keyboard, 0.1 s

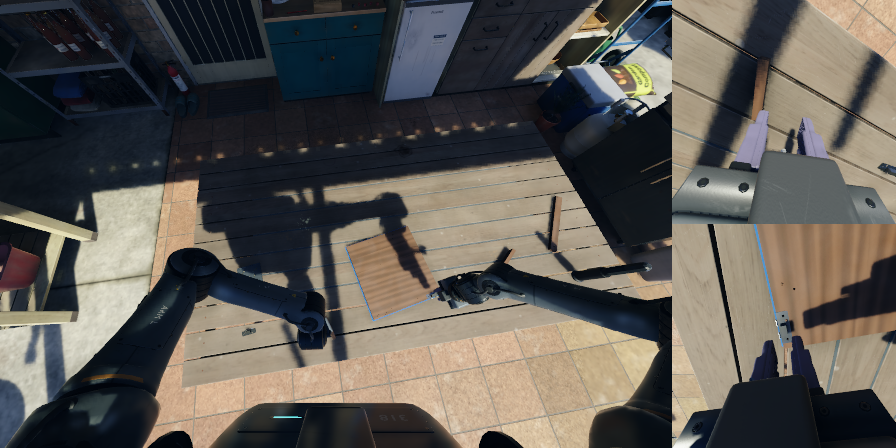R 386 866 59, -1 100 0, -33 0 94, 20. L -64 869 -59, -1 100 0, -89 -1 -46, 36. Base. Head 0 69. Camera 944, 0 93 36, 100 0 0

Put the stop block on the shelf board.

R> r3 L> d8 f12 w6
